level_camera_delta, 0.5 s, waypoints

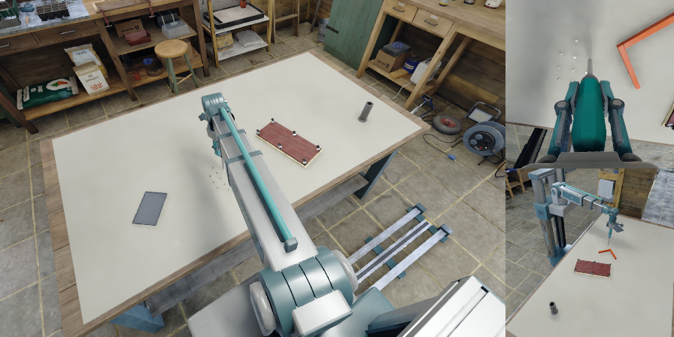R -131 758 679, 1 100 -1, 68 0 73, 28. Base. Camera 902, 0 79 61, 100 0 0

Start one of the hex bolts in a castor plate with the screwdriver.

R500499502499500500472
